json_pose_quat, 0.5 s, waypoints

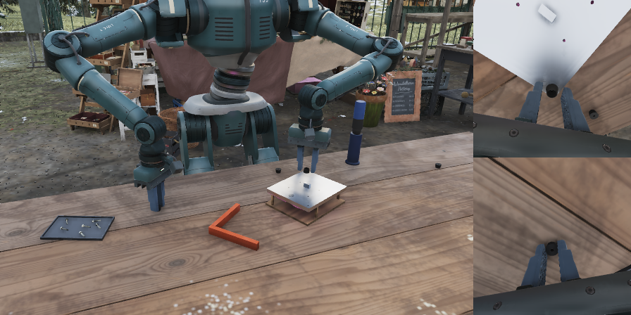R 351 -327 19, 0 0 -100, 71 -70 0, 17. L 369 108 68, 0 0 -100, -70 -71 0, 28. Base. Camera 1267 -440 557, -86 31 -41, 34 94 0
{"right": {"position": [0.351, -0.327, 0.019], "rotation": [0.000, 0.922, 0.387, 0.003], "gripper": 0.017}, "left": {"position": [0.369, 0.108, 0.068], "rotation": [0.001, -0.926, 0.378, 0.000], "gripper": 0.028}, "base": [0.000, 0.000, 0.000]}

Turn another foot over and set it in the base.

{"right": {"position": [0.351, -0.324, 0.053], "rotation": [-0.004, 0.922, 0.387, 0.004], "gripper": 0.011}, "left": {"position": [0.369, 0.105, 0.095], "rotation": [-0.019, -0.925, 0.378, -0.005]}}
